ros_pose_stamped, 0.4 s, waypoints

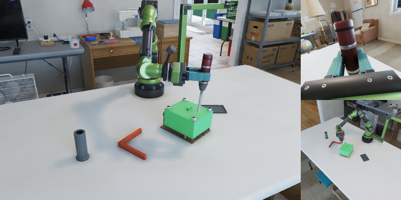R 504 -15 279, 53 85 -3, 85 -53 0, 34. Camera 1163 -549 581, -81 39 -44, 43 90 1
pose: {position: {x: 0.5041, y: -0.0153, z: 0.2794}, orientation: {x: -0.628, y: -0.347, z: -0.609, w: 0.338}}
gripper: {position: 0.0338}

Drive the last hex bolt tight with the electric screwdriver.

pose: {position: {x: 0.5125, y: -0.0337, z: 0.2753}, orientation: {x: -0.631, y: -0.346, z: -0.609, w: 0.334}}
gripper: {position: 0.0000}
